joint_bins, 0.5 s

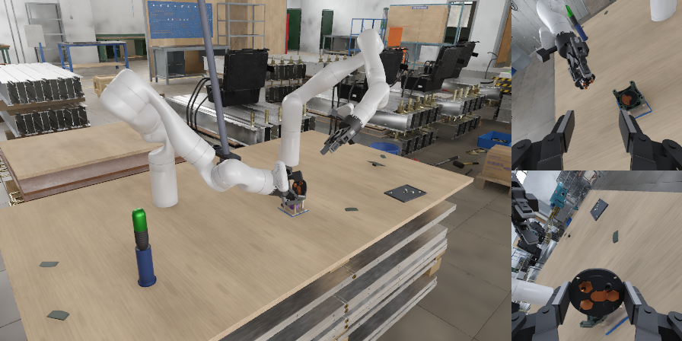R joints -33 64 -49 109 -48 34 84, 486 -62 142, 0 92 -38, 59 -31 -75, 59. L joints -48 51 -63 111 -24 40 137, 457 125 229, -1 -86 -51, -86 27 -43, 52. Camera 1218 -855 645, -71 59 -38, 64 77 1

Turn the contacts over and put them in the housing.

130 165 122 126 95 145 98 147 129 209 133 124 103 121 134 156
